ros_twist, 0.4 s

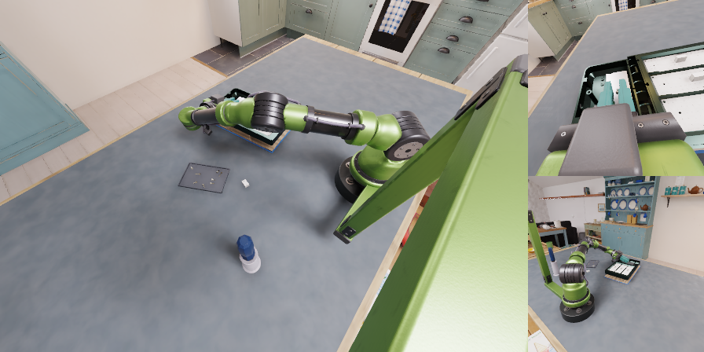R 551 40 65, 14 -94 -30, -99 -15 0, 13. Camera 27 448 533, 36 -41 -84, -75 -67 0

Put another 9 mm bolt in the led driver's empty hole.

twist: {linear: {x: 0.000, y: 0.000, z: 0.000}, angular: {x: -0.01, y: -0.01, z: 0.00}}
gripper: {position: 0.000}
